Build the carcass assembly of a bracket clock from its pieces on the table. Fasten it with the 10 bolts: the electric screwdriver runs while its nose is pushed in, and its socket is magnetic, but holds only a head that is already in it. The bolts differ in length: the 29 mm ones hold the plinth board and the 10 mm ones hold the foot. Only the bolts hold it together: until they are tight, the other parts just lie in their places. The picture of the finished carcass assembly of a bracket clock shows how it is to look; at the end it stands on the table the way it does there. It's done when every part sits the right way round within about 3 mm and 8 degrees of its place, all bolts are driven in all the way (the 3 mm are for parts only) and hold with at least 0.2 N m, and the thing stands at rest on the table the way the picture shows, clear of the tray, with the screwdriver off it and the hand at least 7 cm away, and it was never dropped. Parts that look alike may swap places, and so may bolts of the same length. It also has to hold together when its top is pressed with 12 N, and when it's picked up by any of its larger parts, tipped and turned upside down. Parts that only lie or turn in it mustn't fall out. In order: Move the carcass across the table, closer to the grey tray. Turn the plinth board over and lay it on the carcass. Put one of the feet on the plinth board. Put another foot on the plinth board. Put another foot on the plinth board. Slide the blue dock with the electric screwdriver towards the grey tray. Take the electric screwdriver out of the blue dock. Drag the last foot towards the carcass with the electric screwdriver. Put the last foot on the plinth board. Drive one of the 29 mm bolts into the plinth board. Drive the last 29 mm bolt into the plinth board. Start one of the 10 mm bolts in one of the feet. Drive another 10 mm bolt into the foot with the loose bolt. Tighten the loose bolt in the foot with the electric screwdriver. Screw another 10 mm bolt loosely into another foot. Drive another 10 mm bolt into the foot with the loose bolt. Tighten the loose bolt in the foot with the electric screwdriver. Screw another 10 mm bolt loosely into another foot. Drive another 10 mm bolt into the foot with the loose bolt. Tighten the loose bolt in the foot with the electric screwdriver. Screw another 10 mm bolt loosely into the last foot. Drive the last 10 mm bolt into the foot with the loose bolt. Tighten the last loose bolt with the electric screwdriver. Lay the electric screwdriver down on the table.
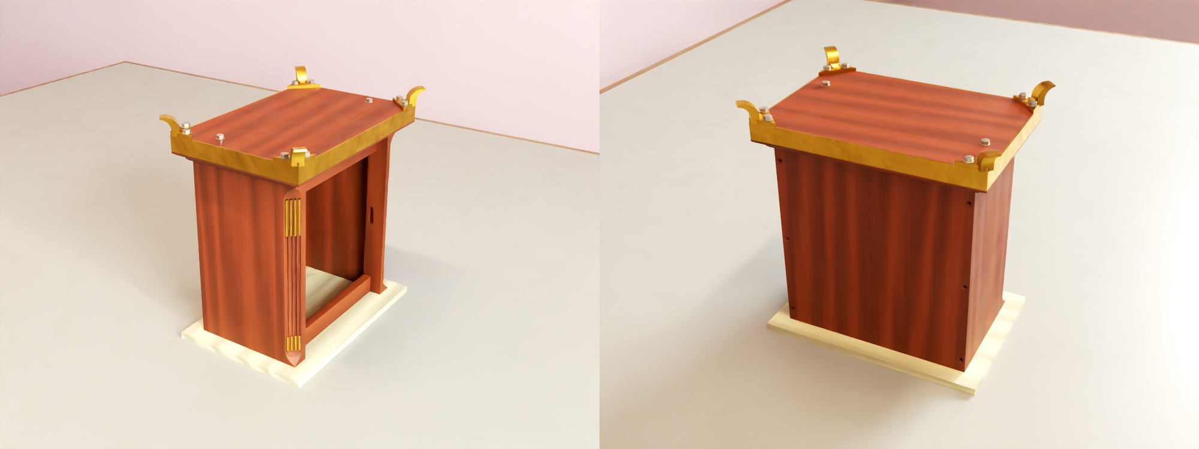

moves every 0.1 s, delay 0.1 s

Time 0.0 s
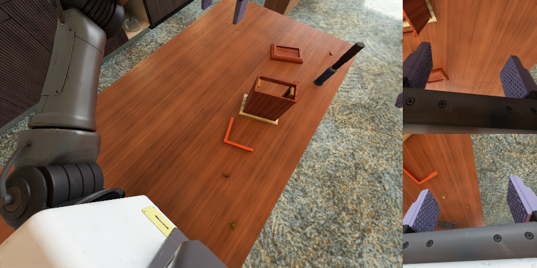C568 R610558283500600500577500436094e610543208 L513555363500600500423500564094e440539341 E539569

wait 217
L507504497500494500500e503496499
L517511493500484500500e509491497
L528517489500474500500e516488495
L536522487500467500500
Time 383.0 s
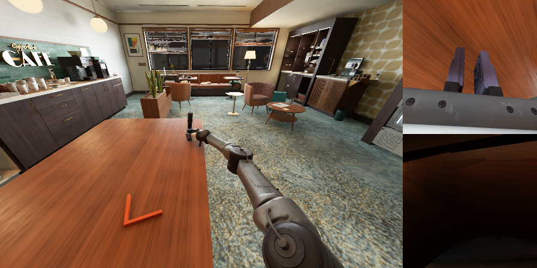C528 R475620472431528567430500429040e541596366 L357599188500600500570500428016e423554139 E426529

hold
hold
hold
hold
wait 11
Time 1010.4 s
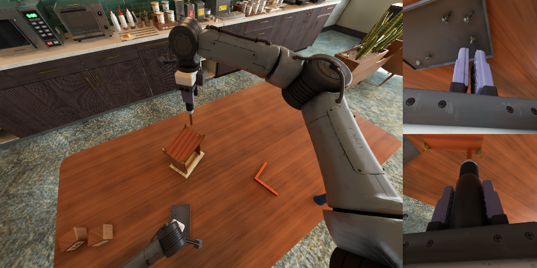C554 R489578348499600500529500596034e566546323 L467682250485599506457499410008e407643200 E473554

hold
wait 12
L500503501
L500508501500501500500
L500510501
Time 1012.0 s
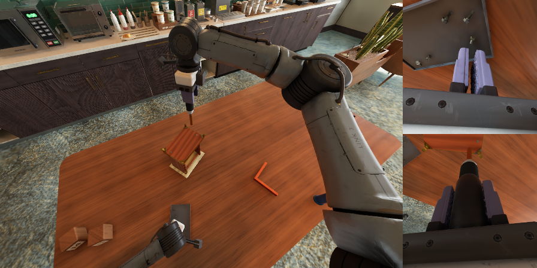C554 R489578348499600500529500596034e566546323 L467682250485599506458499409008e407644200 E473554

L500508501
L500506500
L500505500
L500504500
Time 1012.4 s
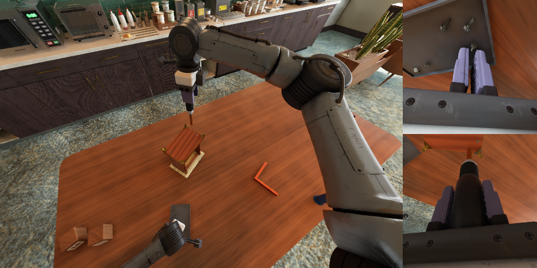C554 R489578348499600500529500596034e566546323 L467686250486599506457499410008e408644199 E473554

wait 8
L500500500500500500497
hold
hold
L499500500500500500504
hold
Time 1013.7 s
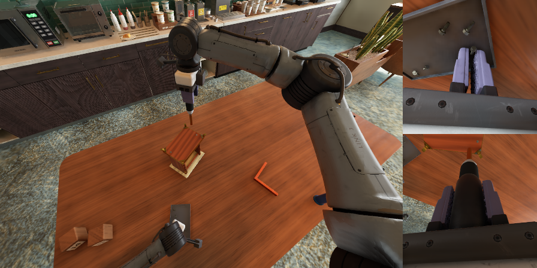C554 R489578348499600500529500596034e566546323 L467687250486599506457499410008e408644199 E473554

L500500501500500500504
hold
hold
hold
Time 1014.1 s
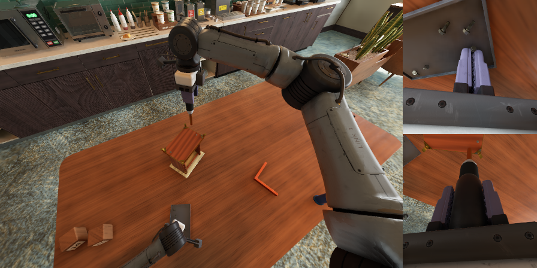C554 R489578348499600500529500596034e566546323 L467687250486599506457499410002e408644199 E473554

hold
hold
L500500500
hold
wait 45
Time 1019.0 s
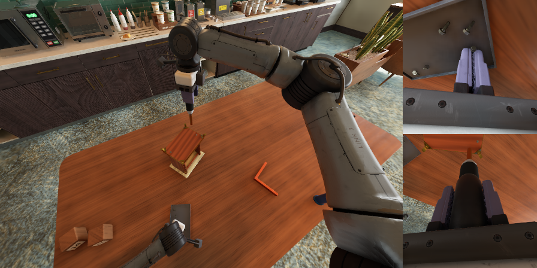C554 R489578348499600500529500596034e566546323 L467687250486599506457499410002e408644199 E473554

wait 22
L500499500
L500494500
L500488501
L499485501
L500487500e497496506
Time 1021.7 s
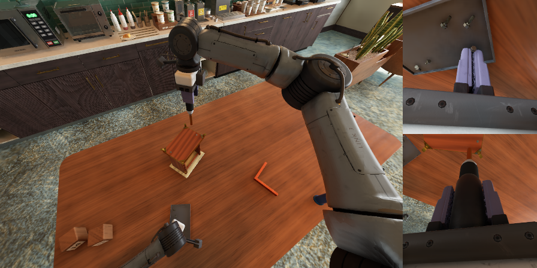C554 R489578348499600500529500596034e566546323 L467683250486599506457499410002e408644199 E473554

L500492500
hold
L500499500
hold
hold
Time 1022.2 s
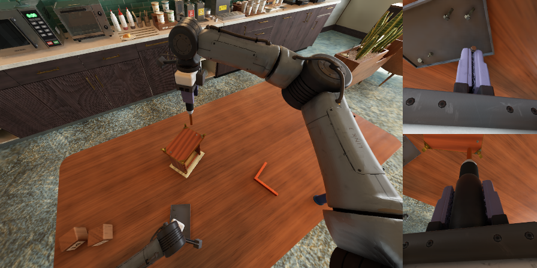C554 R489578348499600500529500596034e566546323 L467680250486599506457499410002e407643201 E473554

hold
Le492490512
Le484479524
L499500502e482474529
Le484473530
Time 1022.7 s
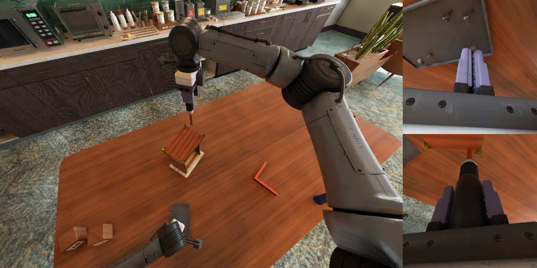C554 R489578348499600500529500596034e566546323 L467681250485599506457499410002e403639206 E473554

Le487472530
Le489471530
Le492471530
Le494470531
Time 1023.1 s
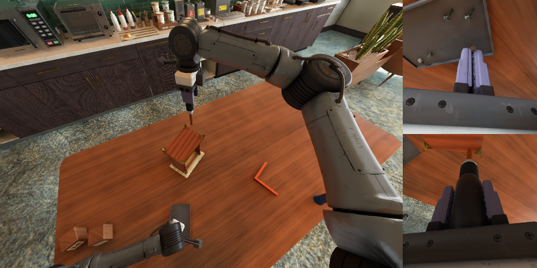C554 R489578348499600500529500596034e566546323 L467681250485599506457499410002e398627218 E473554

Le497468532
Le500467532
Le503467532
Le506466532
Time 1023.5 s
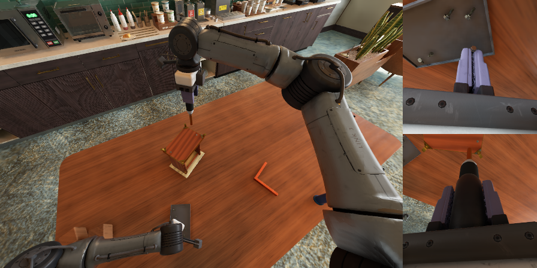C554 R489578348499600500529500596034e566546323 L467681250485599507457500410002e396614232 E473554

Le509466531
Le508475522
hold
hold
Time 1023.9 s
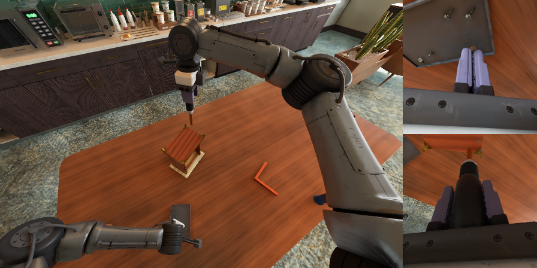C554 R489578348499600500529500596034e566546323 L467680250485599506457500410002e399601243 E473554

hold
hold
hold
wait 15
L504498503501500499509
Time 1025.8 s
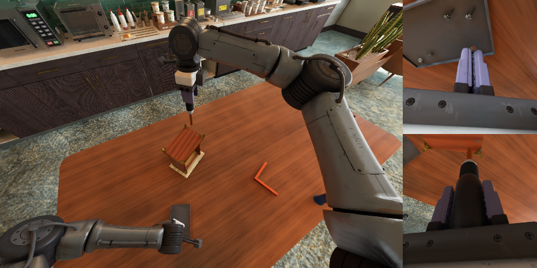C554 R489578348499600500529500596034e566546323 L467680250486599506457499410002e400601244 E473554

L514495512503499495500e501513494
L526492522504497492500e502525488
L534489528505496489500
L538486532507496487500
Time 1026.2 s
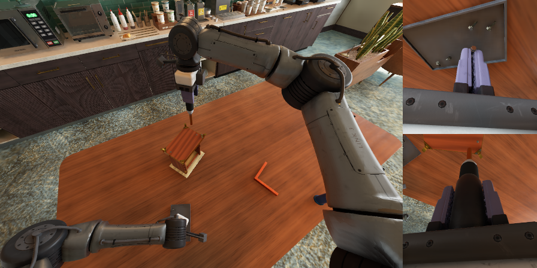C554 R489578348499600500529500596034e566546323 L475678256493599510460506409002e400606242 E473554

R500499501 L538484535507495486509
L537481534507495485500
L536479534507494485500
L535476534506494485500e514514501
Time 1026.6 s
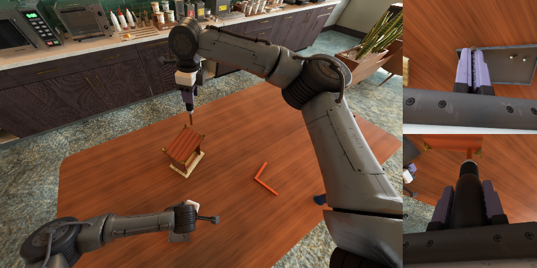C554 R489578348499600500529500596034e566546323 L491671270512597520469522408002e406610244 E473554

L533473536506493484500
L530472536506493484500e514513501
L527470537506492484500e515517499
L524468537506492484500
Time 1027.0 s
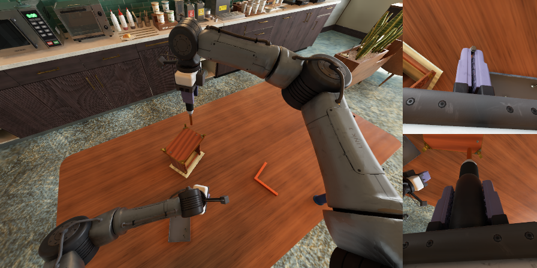C554 R489578348499600500529500596034e566546323 L504660285531590529485535408002e412615245 E473554

L520467537505491483500e515517497
L515465538505490482500e516518496
L510464539505489482500e518522493
L505464540505488482500
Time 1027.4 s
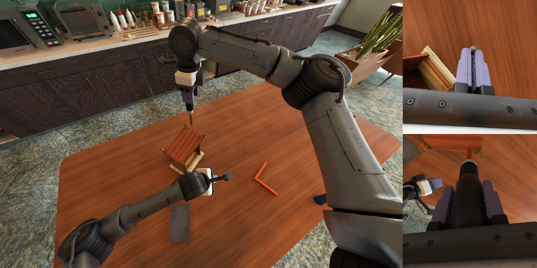C554 R489578348499600500529500596034e566546323 L512646301547578541508542410002e418622244 E473554

L500465540504488481500e520520493
L493466540504487480500
L486469540503486480500e521520491
L479471540502484480500
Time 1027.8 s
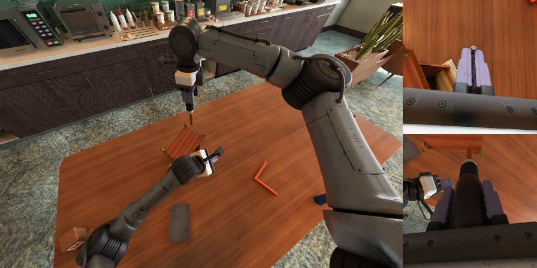C554 R489578348499600500529500596034e565546323 L511631318558561554536541416002e426629242 E473554

L473476538501484480500e523519490
L467481536501483480500e526520489
L461489534500483480500e526520488
L457495531500482481500e523516489
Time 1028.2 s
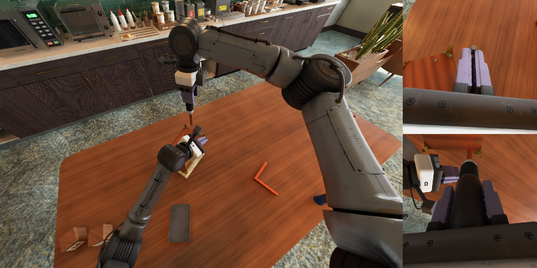C554 R489578348499600500529500596034e566546323 L499622334559543568564526428002e435637238 E473554

L454502526499483482500e522515489
L456506522498484484500
L466509522498487487500
L480506522499490491500
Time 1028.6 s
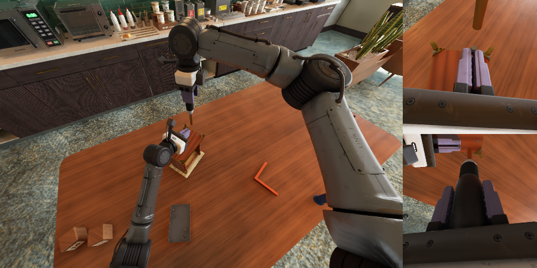C554 R489578348499600500529500596034e565546323 L481622344551531580583506445002e443642234 E473554

L496503522
L505500517
L505500509500500500500
hold
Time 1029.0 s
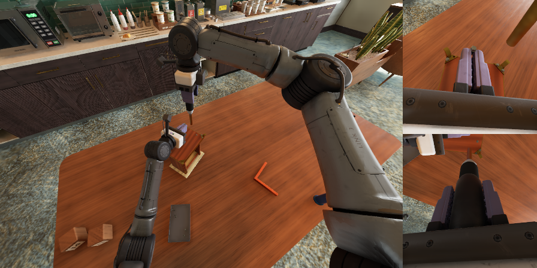C554 R489578348499600500529500596034e565546323 L479624352548528583587501450002e447640238 E473554

hold
hold
hold
hold
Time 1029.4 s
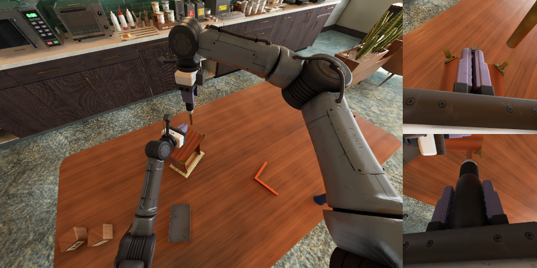C554 R489578348499600500529500596034e565546323 L479624352548528583587500450002e447640238 E473554

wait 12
R498499501
R490499505
R483499510
R480499511
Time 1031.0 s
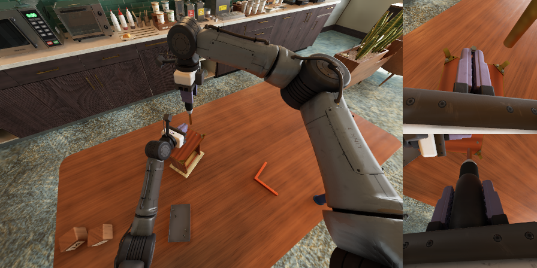C554 R487578349499600500529500596034e564546323 L479624352548528583587500450002e447640238 E473554

R484499509
R491499504
hold
hold
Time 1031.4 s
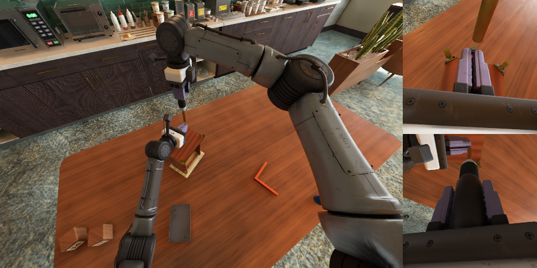C554 R481578352499600500529500596034e556546323 L479624352548528583587501450002e447640238 E473554

hold
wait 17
R500502501e501498500
R501506501
R501507501
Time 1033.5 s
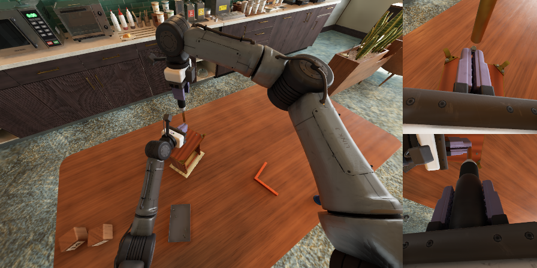C554 R481578352499600500529500596034e556546323 L479624352548528583587500450002e447640238 E473554

R501506500 L500500500
R500503500
R500502501
R500502501
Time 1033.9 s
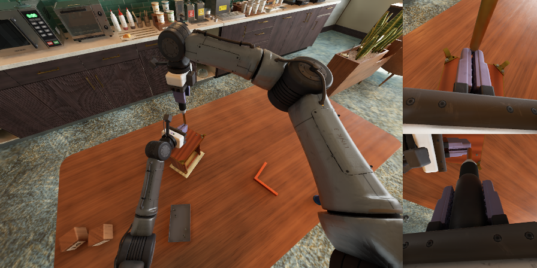C554 R481582352499600500529500596034e557548323 L479624352548528583587500450002e447640238 E473554

R500502500
R500502500
R499503500
R499503500 L500498501503500499500
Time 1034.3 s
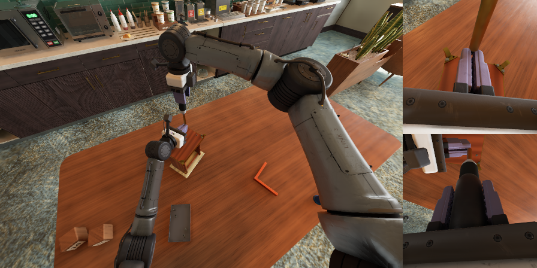C554 R481582352499600500529500596034e557548323 L479625352548529583587500450003e447640238 E473554

R500503500 L501498501505500497500
R500503500 L501498501507500496500
R500504500 L501498501508500495500
R499504500 L501498501508500496500
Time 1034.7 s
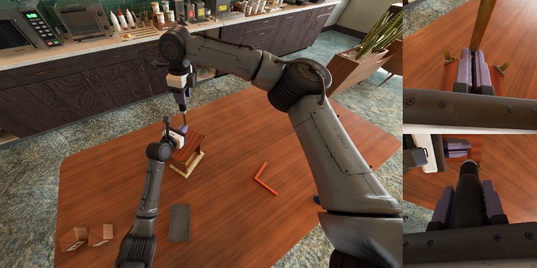C554 R481583352499600500529500596034e557549323 L480625353548523585587500450003e448641237 E473554

R499505500 L501497502508500496509
L501497502508500496500
L501497501508500495500
L501498501506500496500
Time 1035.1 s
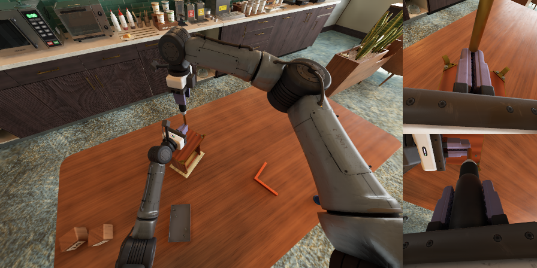C554 R481584352500600501529500596034e557549323 L480625353549511586587501450003e448642235 E473554

hold
L500498501
hold
R500501500
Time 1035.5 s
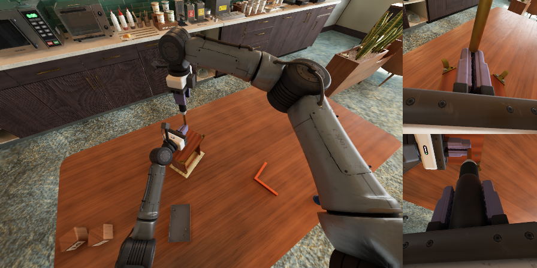C554 R481584352499600500529500596034e557549323 L480625354550505587587500450003e447643235 E473554

R500498500 L500498500
R500498500
R499499500
hold
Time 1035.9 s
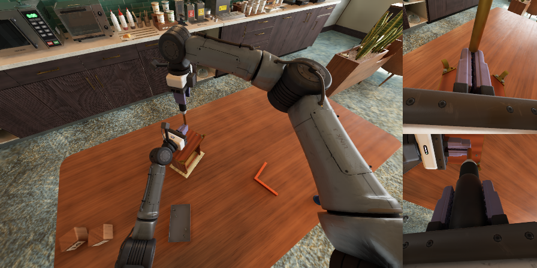C554 R481583352499600500529500596034e557549323 L480624354550505587587500450003e447643235 E473554

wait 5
R500500500
hold
hold
hold
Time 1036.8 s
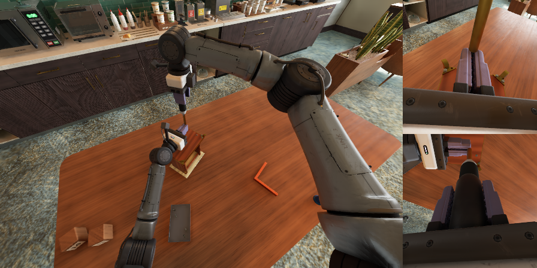C554 R481583352499600500529500596034e557549323 L480624353550505587587500450003e447643235 E473554

hold
hold
hold
hold
hold
hold
hold
hold
hold
L500500500500500500517
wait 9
R500499501 L499500499500500500540
